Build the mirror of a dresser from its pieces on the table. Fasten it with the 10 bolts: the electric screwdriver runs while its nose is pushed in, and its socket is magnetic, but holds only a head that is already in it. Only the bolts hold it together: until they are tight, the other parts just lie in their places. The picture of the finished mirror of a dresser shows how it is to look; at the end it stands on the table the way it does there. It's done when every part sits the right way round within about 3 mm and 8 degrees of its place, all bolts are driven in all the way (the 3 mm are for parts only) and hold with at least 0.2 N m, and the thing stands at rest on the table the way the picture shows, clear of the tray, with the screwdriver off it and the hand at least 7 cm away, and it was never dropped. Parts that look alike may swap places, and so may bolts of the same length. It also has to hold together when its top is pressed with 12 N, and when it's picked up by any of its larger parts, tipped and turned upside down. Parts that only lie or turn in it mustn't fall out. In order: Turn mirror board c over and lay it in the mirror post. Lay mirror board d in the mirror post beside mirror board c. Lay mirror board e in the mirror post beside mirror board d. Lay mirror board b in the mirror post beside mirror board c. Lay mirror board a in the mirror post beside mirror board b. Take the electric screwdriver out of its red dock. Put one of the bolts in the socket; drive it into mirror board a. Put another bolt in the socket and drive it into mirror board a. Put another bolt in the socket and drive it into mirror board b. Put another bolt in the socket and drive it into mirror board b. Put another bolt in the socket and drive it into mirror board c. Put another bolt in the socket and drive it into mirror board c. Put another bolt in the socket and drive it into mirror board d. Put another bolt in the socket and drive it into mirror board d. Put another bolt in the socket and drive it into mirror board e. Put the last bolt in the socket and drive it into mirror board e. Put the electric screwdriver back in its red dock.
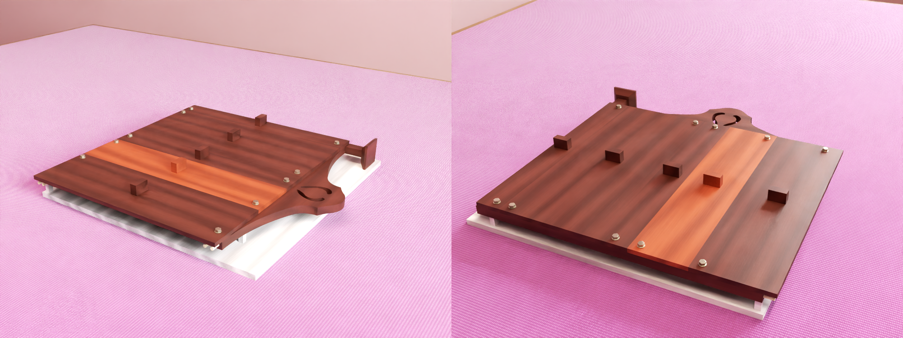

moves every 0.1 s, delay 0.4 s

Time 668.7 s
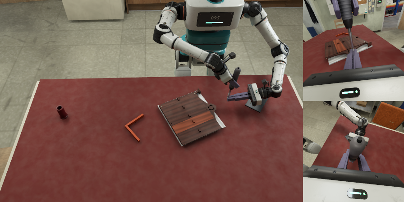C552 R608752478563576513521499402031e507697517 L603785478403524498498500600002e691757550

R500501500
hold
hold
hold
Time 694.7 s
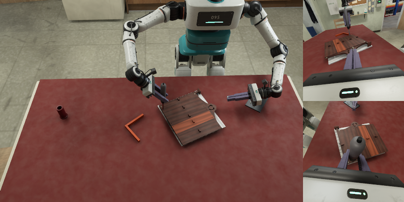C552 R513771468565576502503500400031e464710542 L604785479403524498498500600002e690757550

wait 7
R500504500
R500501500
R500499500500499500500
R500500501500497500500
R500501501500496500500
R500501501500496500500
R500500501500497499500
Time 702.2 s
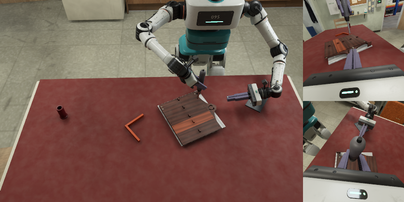C552 R563751474562576521532500405031e483701526 L604785478403524499498500600002e690757550

R547495505499493500500
R541496505499494500500
R535498504500496499500
R526500502500498499500
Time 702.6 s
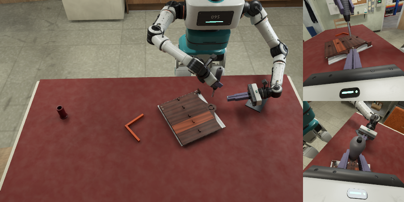C552 R584750477559576528543500410031e498700518 L604785478403524498498500600002e690757550

R517500501
R508500500
hold
hold
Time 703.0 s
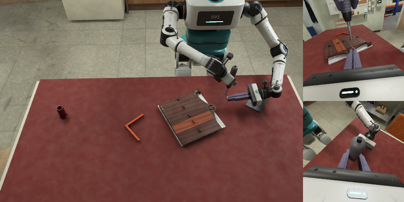C552 R605748480556576534552500414031e515700514 L604785478403524498498500600002e690757550

hold
hold
hold
hold
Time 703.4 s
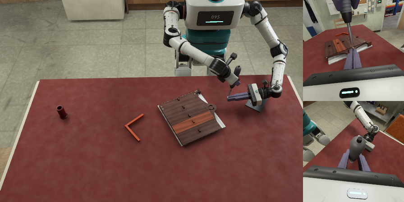C552 R608749480556576534552499414031e520701514 L604785478403524498498500600002e690757550

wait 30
R499500500
R499501500
R499502500
R499502500
R499502500
R499502500
R500503500
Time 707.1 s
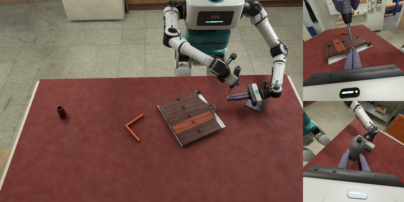C552 R608749480556576533552499414031e519701514 L604785478403524498498500600002e690757550

R500503500 L500499500
R500503500
R499502500
R499501501
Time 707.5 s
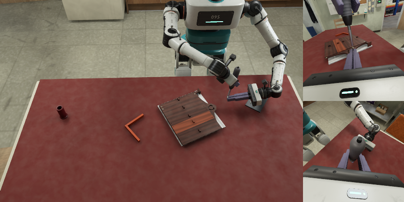C552 R607751480556576534552499414031e519702514 L604785478403524498498500600002e690757550

R500501501
hold
R500500500
R500501500
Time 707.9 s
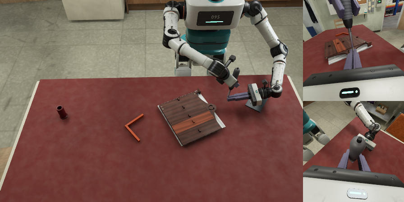C552 R607752480556576533552499414031e519702514 L604785478403524498498500600002e690757550

R500501500
hold
hold
hold
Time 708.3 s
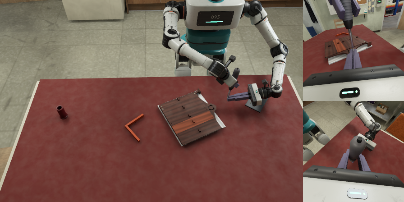C552 R607753480556576533552499414031e519703514 L604785478403524498498500600002e690757550

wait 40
L500500500500500500514
L500500500500500500507
hold
hold
hold
R496499500 L504499501
R489498500 L511498501500501499500
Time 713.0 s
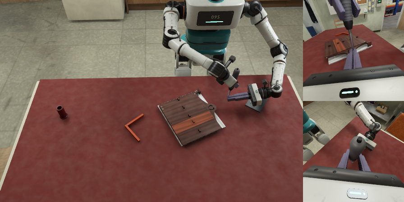C552 R607753480556576533552499414031e519703514 L604785478403524499498500600002e690757550

R481498498500504500500e478494504 L516499503499506495500
R473500495500510500500 L519501506499514490500
R465502493500516500500 L521502509498519486500
R458503492500521500500 L523503510497522483500
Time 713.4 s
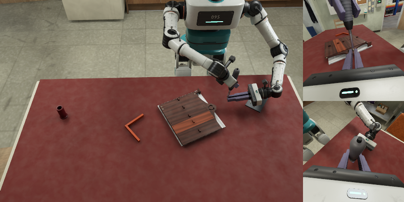C552 R607753480556576534552499414031e518703514 L604785478403524499498500600008e691756550

R457505491500522500500 L526503511495524482500
R458507491501522500500 L527503510494524483500
R467512492501517500500 L527504509492524484500
R481517495500509500500 L527503508490525484500
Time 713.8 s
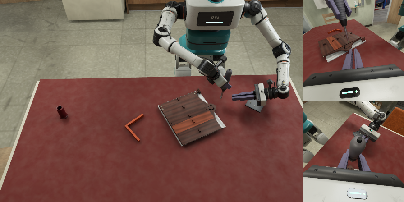C552 R595754478560576525538499408031e503701517 L613785481408537515516501599008e690750543

R492519498501504501500 L528503507489525485500
R497516499 L528503505488524486500
R499509500 L528502505487524487500e506481497
R500503500499500500500 L527501504486524489500
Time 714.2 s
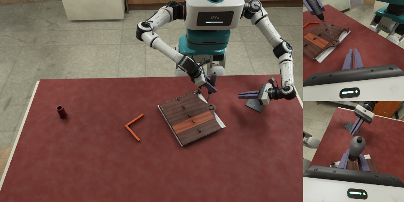C552 R578758474565575504507499400031e483700526 L624786485431560540550501586008e684740532

R500499500 L527502504485523490500
L526501503484523492500e519487510
L526501501483524494500
L526501501483524495500
